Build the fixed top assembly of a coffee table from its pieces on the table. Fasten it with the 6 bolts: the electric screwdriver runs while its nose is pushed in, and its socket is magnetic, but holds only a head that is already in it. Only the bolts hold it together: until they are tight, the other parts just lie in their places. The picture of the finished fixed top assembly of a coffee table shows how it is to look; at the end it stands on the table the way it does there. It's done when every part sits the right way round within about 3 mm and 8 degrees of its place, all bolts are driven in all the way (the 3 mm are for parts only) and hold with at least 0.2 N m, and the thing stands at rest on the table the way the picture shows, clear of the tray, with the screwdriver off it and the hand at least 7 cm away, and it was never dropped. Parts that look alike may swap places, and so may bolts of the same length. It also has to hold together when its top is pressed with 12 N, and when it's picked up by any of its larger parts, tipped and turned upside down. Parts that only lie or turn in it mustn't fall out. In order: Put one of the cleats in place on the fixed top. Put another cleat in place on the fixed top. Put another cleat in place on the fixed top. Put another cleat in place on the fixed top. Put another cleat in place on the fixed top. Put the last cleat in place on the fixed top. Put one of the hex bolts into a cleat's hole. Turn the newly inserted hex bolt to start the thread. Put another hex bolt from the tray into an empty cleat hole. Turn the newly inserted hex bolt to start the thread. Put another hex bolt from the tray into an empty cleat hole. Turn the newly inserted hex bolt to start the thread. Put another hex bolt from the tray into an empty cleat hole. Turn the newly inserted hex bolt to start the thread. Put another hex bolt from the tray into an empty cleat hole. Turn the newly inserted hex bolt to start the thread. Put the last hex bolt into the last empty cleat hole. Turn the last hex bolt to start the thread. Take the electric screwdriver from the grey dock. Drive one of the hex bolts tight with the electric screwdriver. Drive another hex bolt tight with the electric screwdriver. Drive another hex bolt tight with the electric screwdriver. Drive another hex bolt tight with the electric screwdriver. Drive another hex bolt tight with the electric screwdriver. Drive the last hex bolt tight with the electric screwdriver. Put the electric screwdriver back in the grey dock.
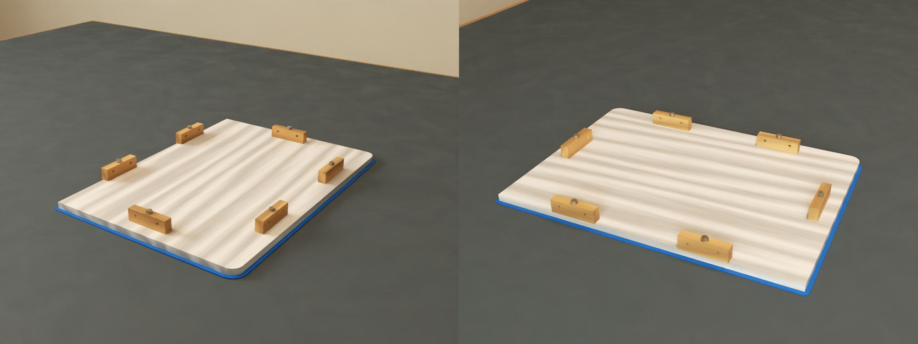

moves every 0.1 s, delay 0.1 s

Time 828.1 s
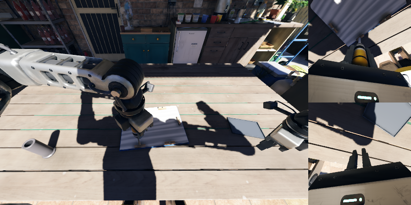C547 R600599285500600500587500549014e629531220 L485583291499600501572502431032e414528300 E501547

hold
hold
hold
hold
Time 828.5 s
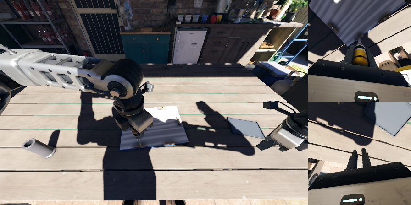C547 R600599285500600500587500549014e629531220 L485583291499600501572502431032e414528300 E501547

hold
L498505499
hold
hold
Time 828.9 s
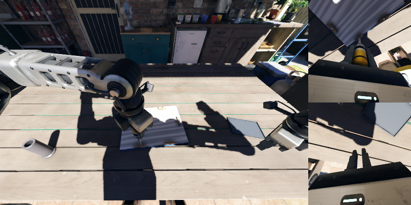C547 R600599285500600500587499549014e629531220 L485583291499600500572501431032e414528300 E501547

hold
L499504499
L497504499
hold
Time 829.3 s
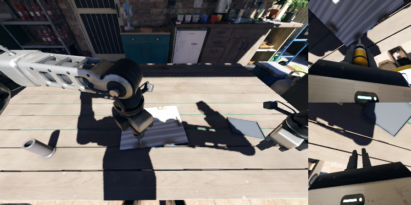C547 R600599285500600500587499549014e629531220 L485583291499600500572501431032e414528300 E501547

hold
hold
hold
hold
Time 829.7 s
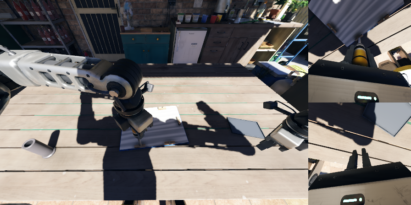C547 R600599285500600500587499549014e629531220 L485583290499600500572500431032e414528300 E501547

hold
hold
L498505500
hold
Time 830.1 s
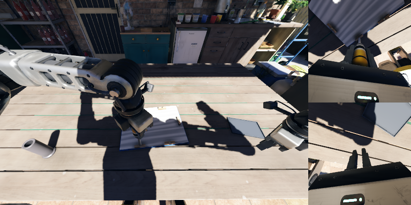C547 R600599285500600500587499549014e629531220 L485583291499600500572500431032e414528300 E501547

hold
hold
L496504499
hold
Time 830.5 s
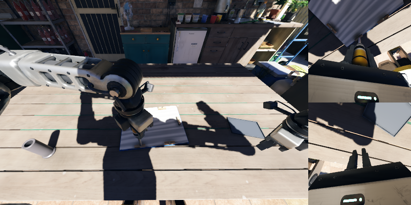C547 R600599285500600500587499549014e629531220 L485583291499600500572501431032e414528300 E501547

hold
L499505499
hold
L498504501
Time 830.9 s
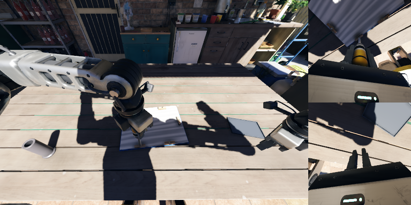C547 R600599285500600500587499549014e629531220 L485583291499600500572501431032e414528300 E501547

L500504501
hold
hold
hold
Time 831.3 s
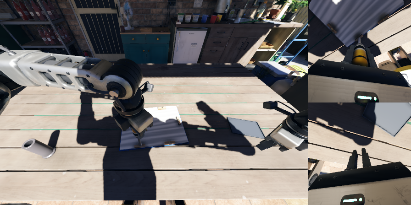C547 R600599285500600500587499549014e629531220 L485583291499600500572500431032e414528300 E501547

hold
hold
hold
hold
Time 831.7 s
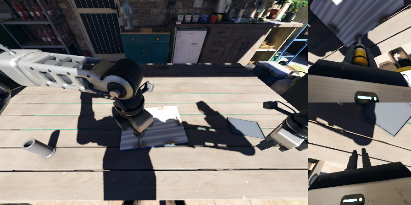C547 R600599285500600500587500549014e629531220 L485583290501600500572499431032e413528300 E501547

Le506555498
hold
hold
hold
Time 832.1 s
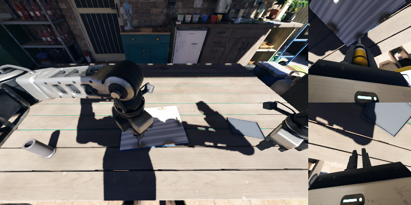C547 R600599285500600500587499549014e629531220 L485584291499600500572501431032e415542300 E501547

hold
L500504500
L500504501
hold
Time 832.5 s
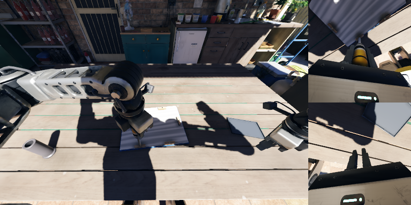C547 R600599285500600500587499549014e629531220 L485584291499600500572501430032e415542300 E501547

hold
L499504500
hold
hold
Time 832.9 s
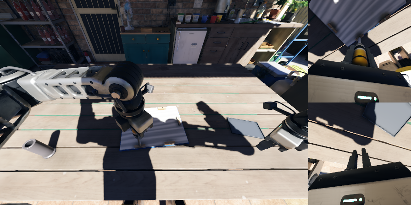C547 R600599285500600500587499549014e629531220 L485585291499600500572501431032e415542299 E501547

L499504500
hold
L500504499
hold
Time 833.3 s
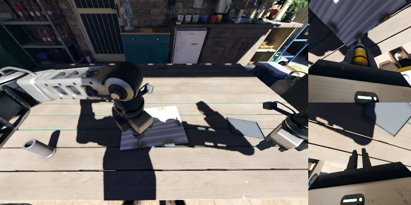C547 R600599285500600500587499549014e629531220 L485585290499600500572501431032e415542299 E501547

L500504500
L500504500
hold
L501504500
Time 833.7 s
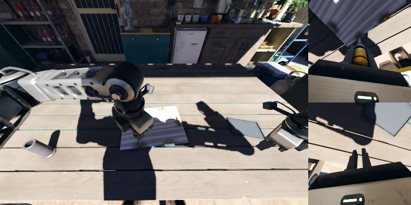C547 R600599285500600500587499549014e629531220 L485585291499600500572501431032e415543299 E501547

L500504501
L500504501
hold
L499504500
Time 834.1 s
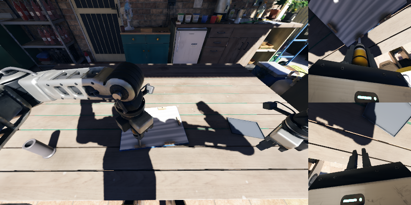C547 R600599285500600500587499549014e629531220 L485585291499600500572501431032e415543299 E501547

hold
L500504500
hold
L500504500
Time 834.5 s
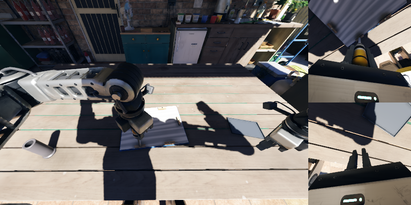C547 R600599285500600500587499549014e629531220 L485585291499600500572501431032e415543299 E501547

hold
hold
L500504500
hold
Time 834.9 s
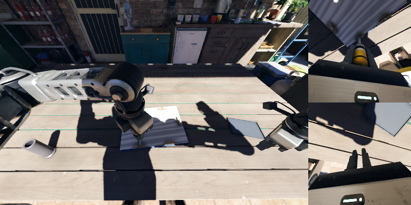C547 R600599285500600500587499549014e629531220 L485585291499600500572501431032e415543299 E501547

hold
L500504500
hold
hold
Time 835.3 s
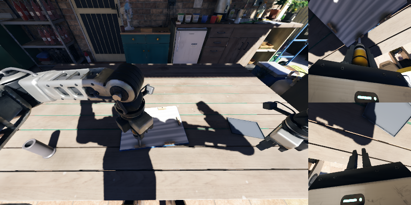C547 R600599285500600500587499549014e629531220 L485586291499600500572501431032e415543299 E501547

hold
L500504500
hold
hold
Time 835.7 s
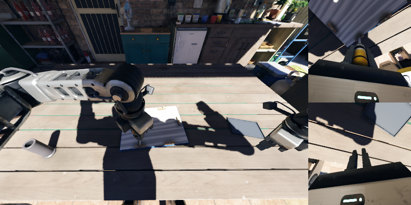C547 R600599285500600500587499549014e629531220 L485586291499600500572501431032e415543299 E501547

hold
hold
Le500514497
hold
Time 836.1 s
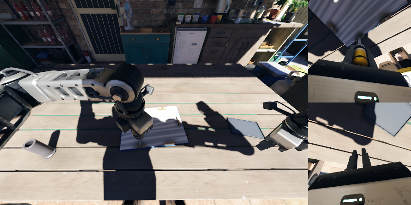C547 R600599285500600500587499549014e629531220 L485586291499600500572501431032e416545299 E501547

hold
hold
L500504500
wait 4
L500504501
hold
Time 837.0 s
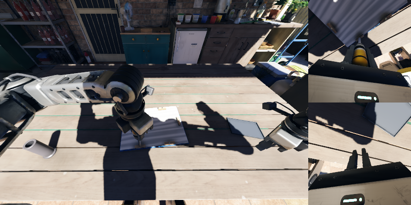C547 R600600285500600500587499549014e629531220 L485586291499600500572501431032e416547299 E501547

L500504500
hold
hold
hold
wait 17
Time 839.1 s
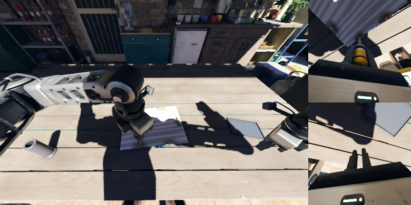C547 R600600285500600500587499549014e629531220 L485586291499600500572501431032e416547299 E501547

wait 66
L500503500
L500501500
L500497500e498490501
L500491500e498480503
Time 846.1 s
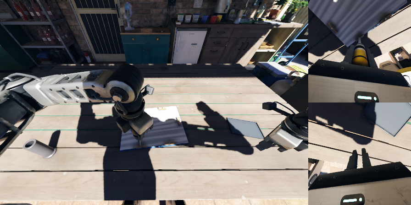C547 R600600285500600500587500549014e629531220 L485586290499600500572501431032e416545299 E501547

L500489500e498478504
L500488500e499481503
L499491500
L498496500499500499500
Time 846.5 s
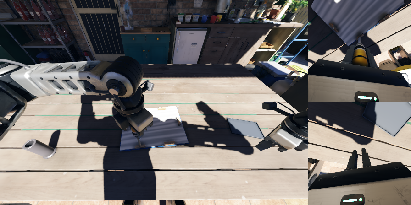C547 R600600285500600501587499549014e629531220 L485582290499600500572501431032e415538300 E501547

L489499497496501497500
L476498492492501495500
L464499488489501494500
L455501485486501492500
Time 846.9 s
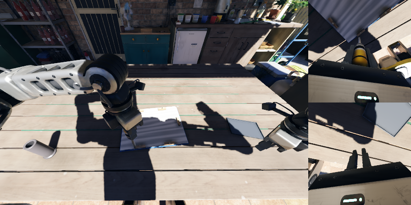C547 R600600285500600500587500549014e629531220 L473581286507599487570486430032e401540292 E501547

L451501483485501491500
L450499482485501491500
L451498483485502491500
L452497485486502490500
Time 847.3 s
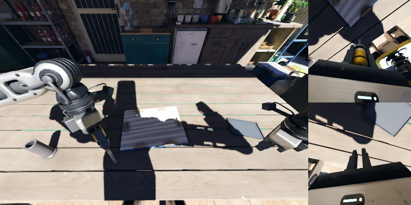C547 R600600285500600500587500549014e629531220 L454581280520592467566463435032e379539266 E501547

L453494486491501489500
L453488484499501487500
L455483482507500486500
L457480481511500485500e499466414
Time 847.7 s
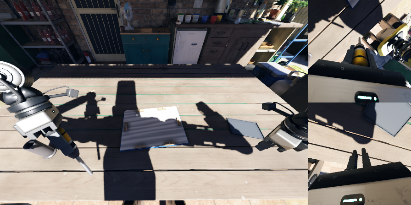C547 R601600285500600500587500549014e630531220 L434577272537586464556449435032e370528235 E501547

Re500502500 L457479483513499485500e510472420
L457478486513499487500
L457482494512499494500
L457488505509498506500
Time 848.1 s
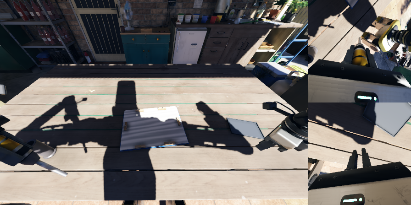C547 R600600285500600500587499549014e629531220 L415568267553583482549453426032e376518206 E501547

L457492518507496517500
L456494527506495525500
L458495531506494527500
L461496530506494527500e493505521
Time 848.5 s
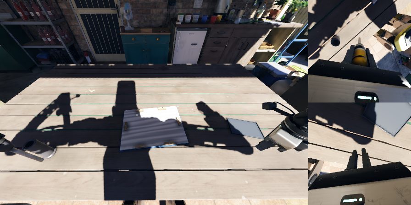C547 R600600285500600500587499549014e629531220 L396565277525597494565479427032e375518209 E501547

L468497525505495523500
L479497517504496515500
L488501510502498508500
L495509504501499504500
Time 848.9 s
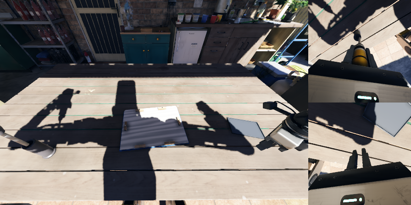C547 R600599285500600500587499549014e629531220 L386564284501600500572499430032e373518214 E501547

L499519502
L500526501
L500530501
L500531500
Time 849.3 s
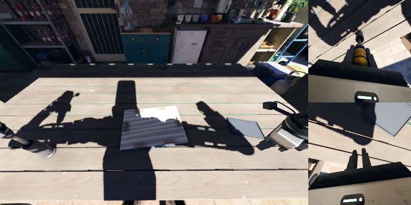C547 R600599285500600500587499549014e629531220 L386575285500600500572500431032e373518214 E501547

L500528500
L500522500
L500517500
L500515499
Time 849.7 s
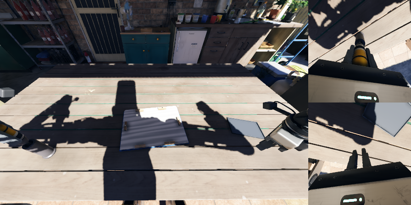C547 R600599285500600500587500549014e629531220 L385585284500600500572500431032e373517215 E501547

L500512499
L500507500
L500504499
hold
